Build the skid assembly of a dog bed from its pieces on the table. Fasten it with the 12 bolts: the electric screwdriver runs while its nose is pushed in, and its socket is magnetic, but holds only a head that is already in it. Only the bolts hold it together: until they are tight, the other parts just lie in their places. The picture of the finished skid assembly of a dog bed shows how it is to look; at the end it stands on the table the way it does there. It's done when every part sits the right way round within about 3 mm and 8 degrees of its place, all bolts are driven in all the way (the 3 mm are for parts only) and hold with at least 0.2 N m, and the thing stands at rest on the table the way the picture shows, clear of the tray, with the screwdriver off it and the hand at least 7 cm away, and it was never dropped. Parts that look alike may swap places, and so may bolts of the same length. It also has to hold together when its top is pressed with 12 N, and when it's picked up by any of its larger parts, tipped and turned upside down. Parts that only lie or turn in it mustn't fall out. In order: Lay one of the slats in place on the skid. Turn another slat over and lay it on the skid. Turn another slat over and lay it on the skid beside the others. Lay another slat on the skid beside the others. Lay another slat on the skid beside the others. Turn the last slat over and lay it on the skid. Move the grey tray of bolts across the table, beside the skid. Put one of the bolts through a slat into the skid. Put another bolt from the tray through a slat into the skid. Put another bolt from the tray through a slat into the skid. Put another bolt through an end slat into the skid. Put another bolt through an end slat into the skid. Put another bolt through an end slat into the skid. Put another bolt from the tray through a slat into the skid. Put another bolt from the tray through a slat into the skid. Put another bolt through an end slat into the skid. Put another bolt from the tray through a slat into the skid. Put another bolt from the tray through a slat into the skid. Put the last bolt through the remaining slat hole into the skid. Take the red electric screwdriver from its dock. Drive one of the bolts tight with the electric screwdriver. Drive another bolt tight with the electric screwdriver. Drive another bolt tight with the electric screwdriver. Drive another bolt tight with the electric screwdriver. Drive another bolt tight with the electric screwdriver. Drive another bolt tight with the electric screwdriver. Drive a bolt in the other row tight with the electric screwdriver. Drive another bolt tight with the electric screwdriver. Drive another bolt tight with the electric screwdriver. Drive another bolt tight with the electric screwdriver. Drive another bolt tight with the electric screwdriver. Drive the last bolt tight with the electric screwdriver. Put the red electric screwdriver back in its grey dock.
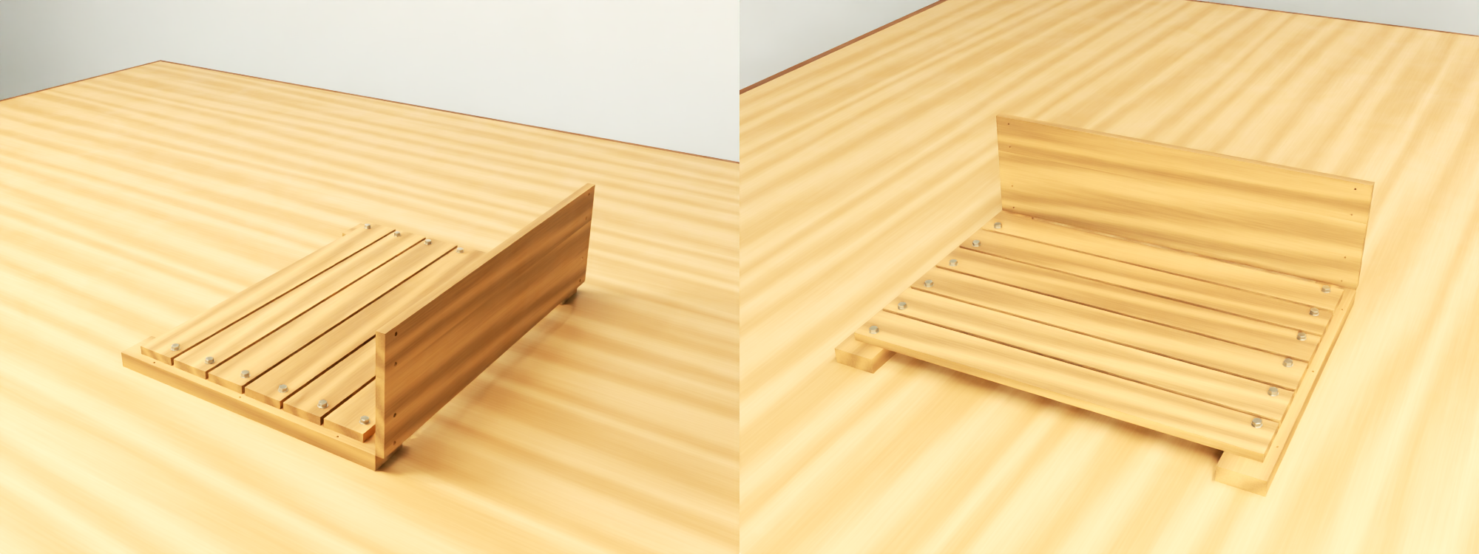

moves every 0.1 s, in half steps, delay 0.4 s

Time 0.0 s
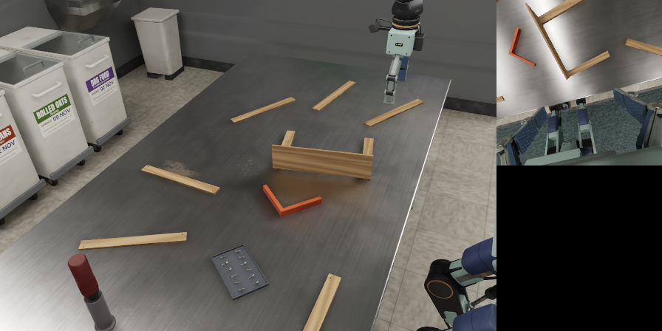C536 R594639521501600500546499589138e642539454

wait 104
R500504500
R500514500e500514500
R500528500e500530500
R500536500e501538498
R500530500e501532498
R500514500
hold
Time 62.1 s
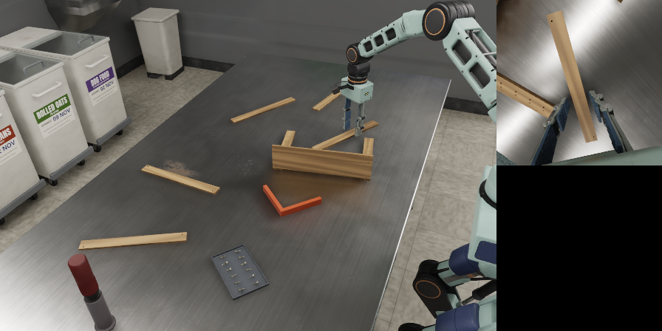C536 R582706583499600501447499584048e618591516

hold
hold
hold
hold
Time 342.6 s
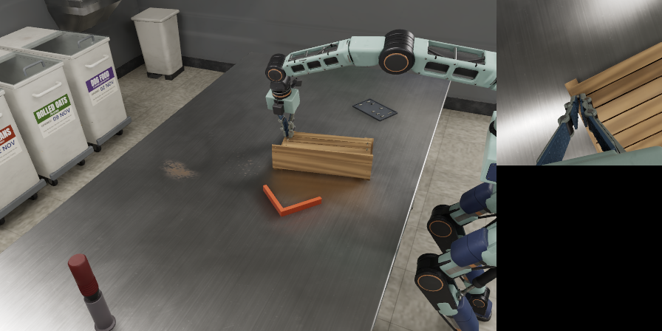C536 R524702577513597522589499454006e595615529

hold
hold
hold
hold
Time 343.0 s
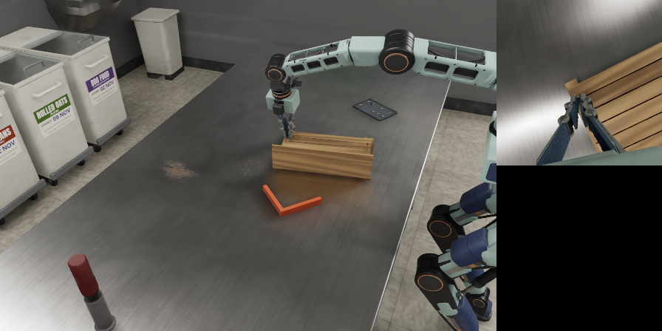C536 R524702577513597522589499454006e595615529

hold
hold
hold
hold
hold
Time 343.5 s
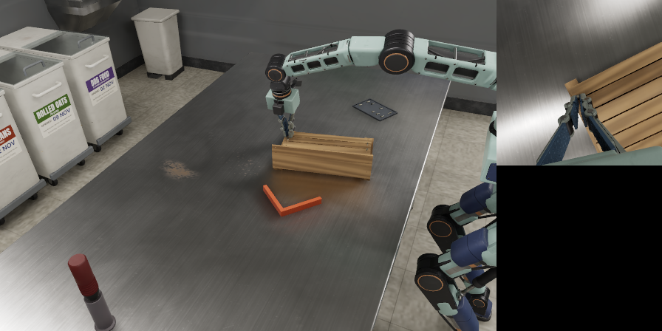C536 R524702577513597522589499454006e595615529

hold
hold
R500504500500500500505
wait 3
R500502500
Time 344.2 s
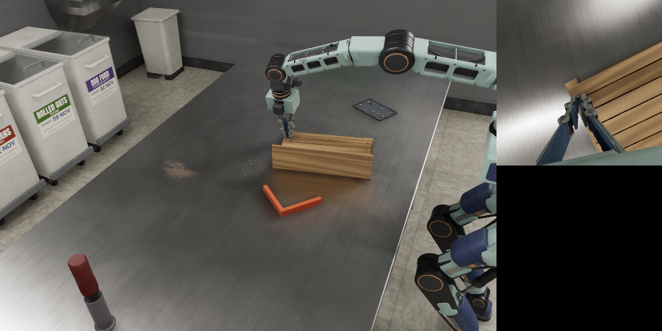C536 R524702577513597522589499454006e595615529

R499496497
R499490497
R497482497
R508480501497502501500
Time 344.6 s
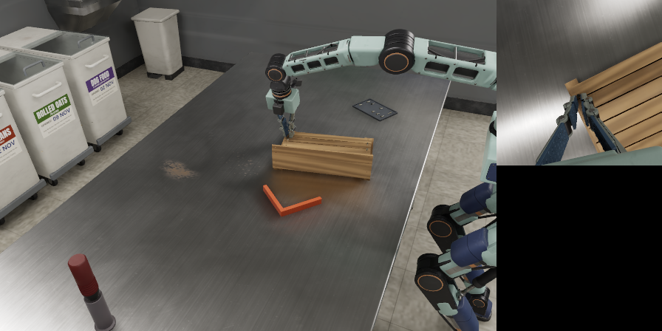C536 R524702577513597522589499454011e595615529

R532484511487506506500
R558484522480510510500
R577484528476512515500
R585488529473514518517
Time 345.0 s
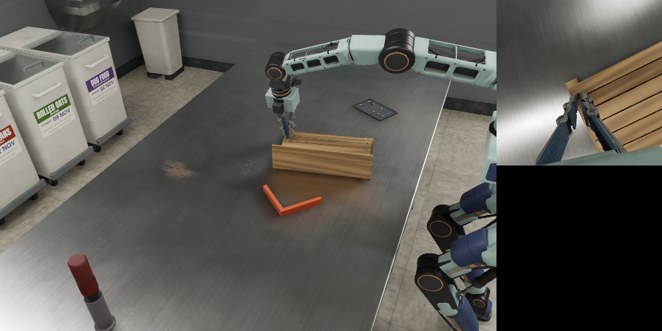C536 R524700576513597522589499454011e595612529

R587494529471514518500
R588498532471514518500
R584500532472514520500
R582500534472514520500
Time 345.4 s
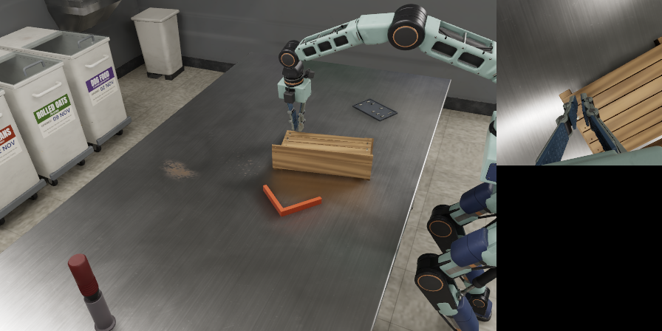C536 R535697580507599509586499448011e602596533

R585500535472514520500
R588502534472516522500
R588500532473514523500
R588500534475514523500
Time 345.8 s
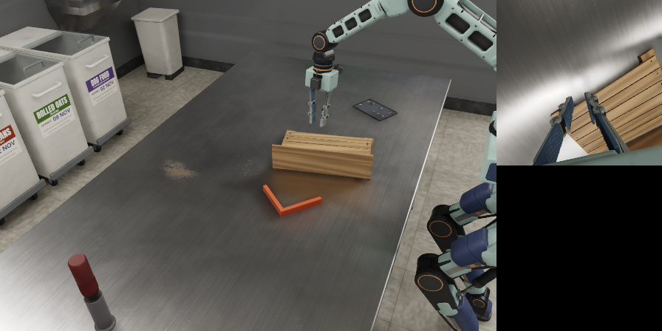C536 R555696588490598486579500439028e621580550

R585500535475514523500
R585502535475514523500
R583504534477514526500
R588506534478514527500
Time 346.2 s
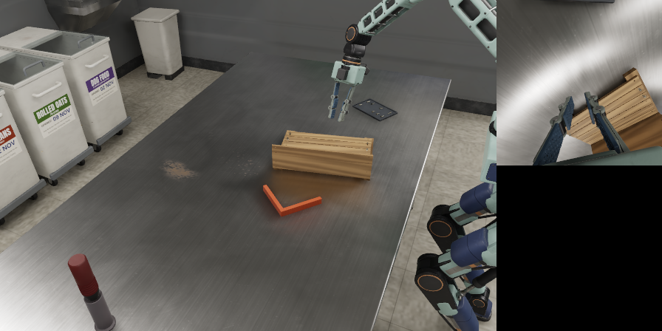C536 R572697594473592471573500431028e635577561

R586508533478514527500
R584508532478514527500
R587508536480516529500
R588510534480516527500
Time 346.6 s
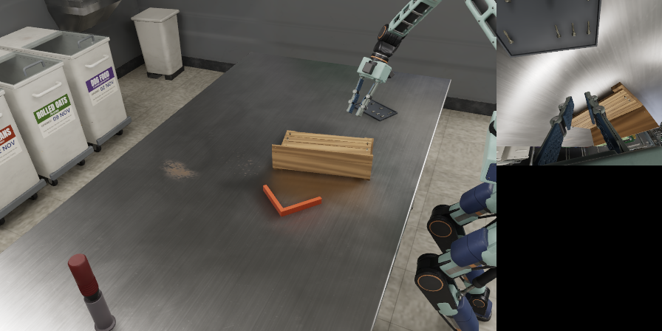C536 R593697602451577459564500423028e658581577

R580512531483514526500
R569514527485512525500
R558516523489510521500
R543520517490506516500
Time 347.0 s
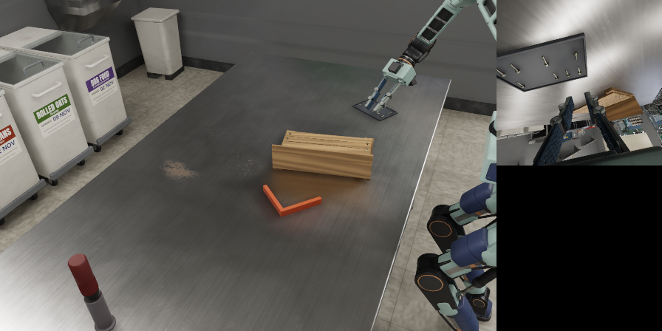C536 R609698609434561456556500417028e672588585

R520520509
R503516503
hold
R500504500
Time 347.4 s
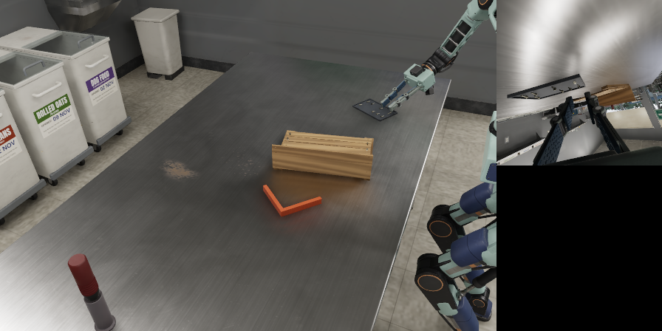C536 R625701615421543457548500412028e687602592

hold
hold
hold
hold
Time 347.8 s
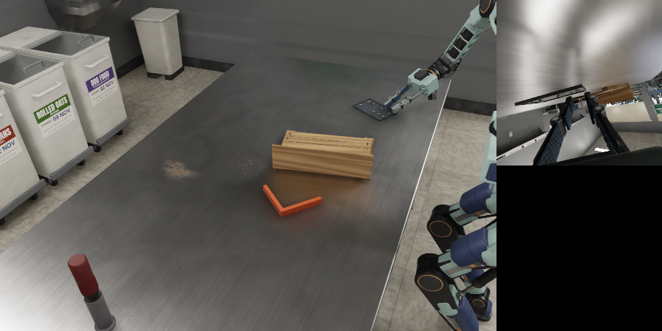C536 R627705616419539456547500412028e689607593

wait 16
R500500500500502500483
R500500500491502495500
R501502503480502489500
R499506504482500492500
R499506502
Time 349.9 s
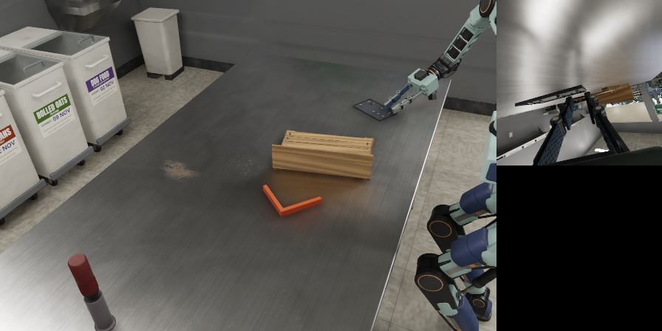C536 R627705616419539456547500412028e689607593

R500506500498500499500
R502506501
R500506500
R500506500
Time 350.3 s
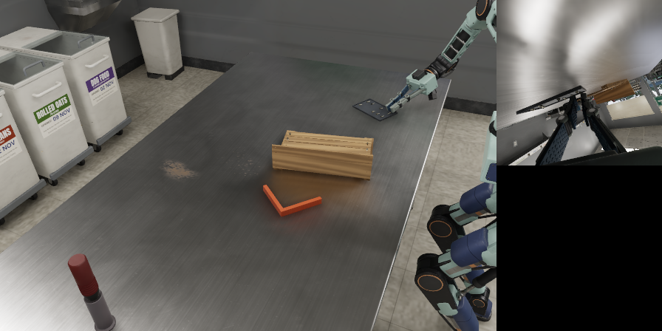C536 R627706617421539453546488412011e687610594

hold
R500502500
R500502500500500500495
hold
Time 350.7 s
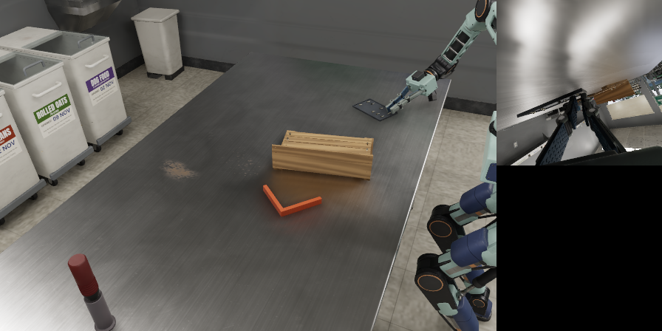C536 R627707617421539453546487412011e687610594

hold
hold
hold
R499502504500502500497
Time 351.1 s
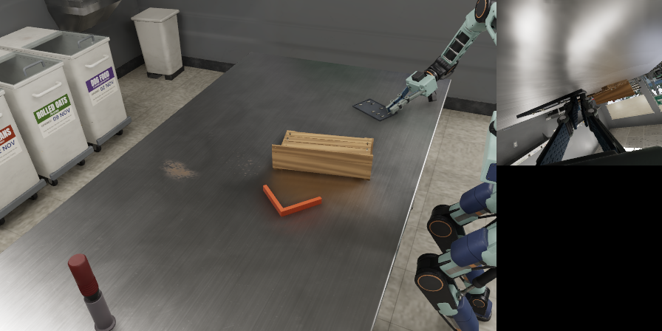C536 R627707616421538453546487412007e687611595

R496502505
R496502507
R495502509
R496502507
R497502501501500498505
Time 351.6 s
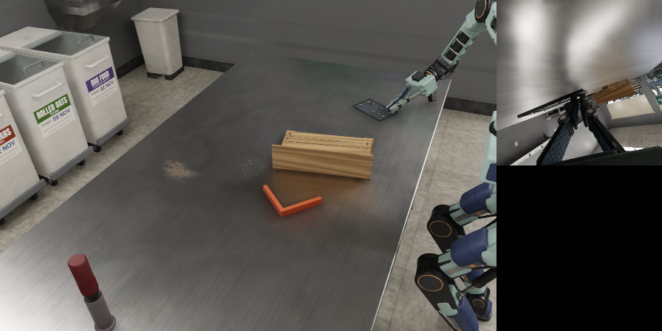C536 R627707617420538453545487412006e687611595

hold
hold
hold
hold
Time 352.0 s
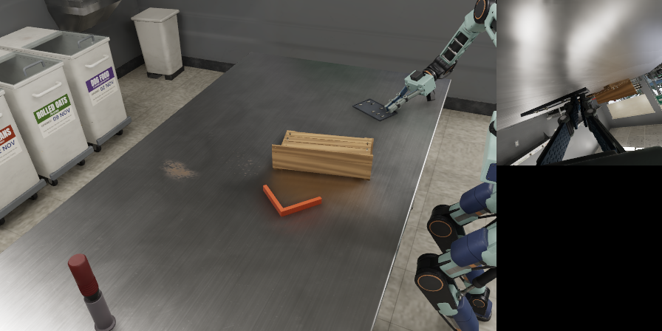C536 R626707618420539454545487412007e687612595

R500496500505500504500
R501490498511498506500
R501488498513500506500
R501490498515500507517
R503494499511500506500
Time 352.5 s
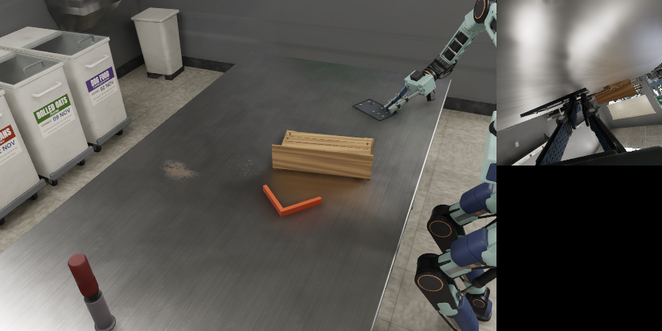C536 R626707618420539454545487412011e687612595

R500496500
hold
hold
hold
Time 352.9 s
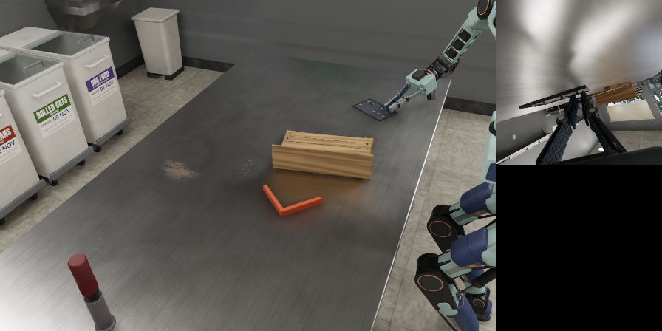C536 R627705618418539457546499411015e689608594

hold
hold
hold
hold
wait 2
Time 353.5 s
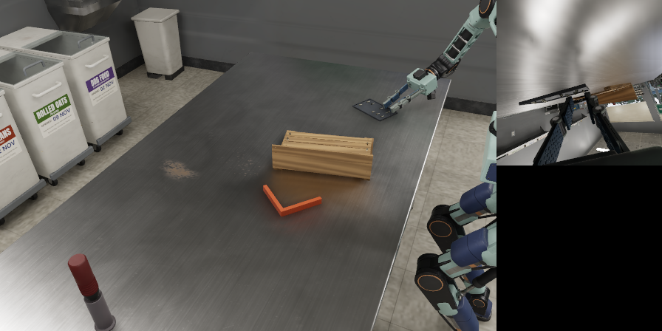C536 R626705618418539458546500411028e689608594

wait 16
R500500500500500500483
R500502500500504500500
R502504501500506500500
R502506501
R501506498500502500500
R501508498
R500508500
R499508502
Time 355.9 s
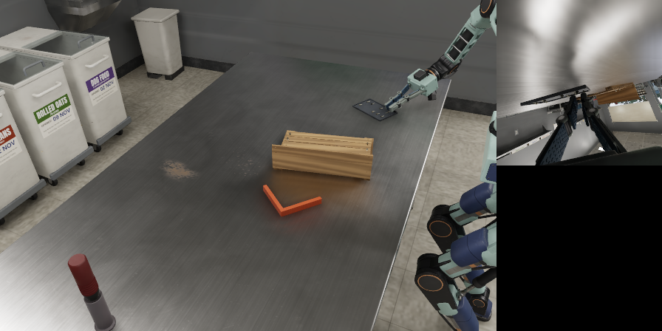C536 R627705618417539460544500410011e690607593

R500508500
hold
R501502498498500499489
hold
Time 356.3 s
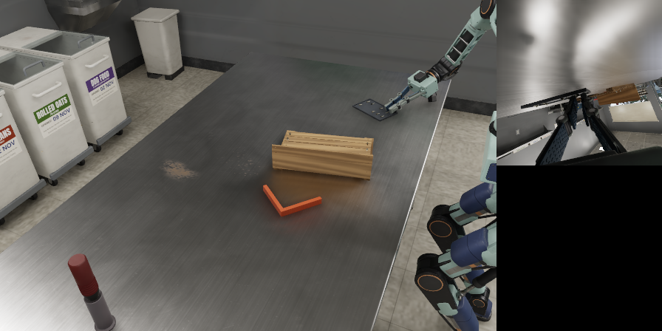C536 R627707618417539460543500410011e690608594

R500502500500500500500
hold
hold
hold
